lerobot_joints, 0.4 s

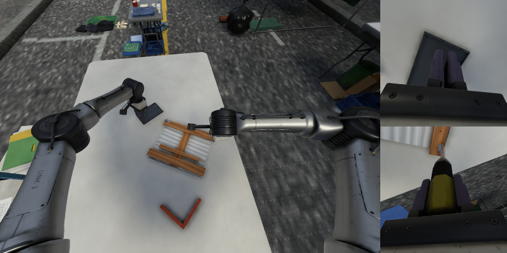R joints 87 35 -96 123 64 -89 -9, 464 -111 185, 34 -7 -94, 93 15 32, 32. L joints 79 27 -101 51 90 -85 172, 639 294 58, -20 14 -97, 56 83 0, 7. Torso joints 303. Base. Head 0 62. Camera 224 0 674, 47 0 -88, 0 -100 0
{"right_j1.pos": 86.5, "right_j2.pos": 34.6, "right_j3.pos": -95.6, "right_j4.pos": 122.5, "right_j5.pos": 63.7, "right_j6.pos": -89.1, "right_j7.pos": -8.5, "right_grip.pos": 34, "left_j1.pos": 78.9, "left_j2.pos": 26.5, "left_j3.pos": -101.0, "left_j4.pos": 51.3, "left_j5.pos": 90.0, "left_j6.pos": -85.0, "left_j7.pos": 171.8, "left_grip.pos": 8, "t1.pos": 303.4, "forward.pos": 0.0, "left.pos": 0.0, "turn_left.pos": 0.0, "pan.pos": 0.0, "tilt.pos": 62.0}

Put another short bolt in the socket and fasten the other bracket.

{"right_j1.pos": 86.6, "right_j2.pos": 34.6, "right_j3.pos": -95.5, "right_j4.pos": 122.6, "right_j5.pos": 63.6, "right_j6.pos": -89.2, "right_j7.pos": -8.5, "right_grip.pos": 0, "left_j1.pos": 78.5, "left_j2.pos": 26.3, "left_j3.pos": -100.9, "left_j4.pos": 50.8, "left_j5.pos": 89.9, "left_j6.pos": -84.7, "left_j7.pos": 171.6, "left_grip.pos": 9, "t1.pos": 303.5, "forward.pos": 0.0, "left.pos": -0.1, "turn_left.pos": 0.0, "pan.pos": -0.2, "tilt.pos": 62.0}
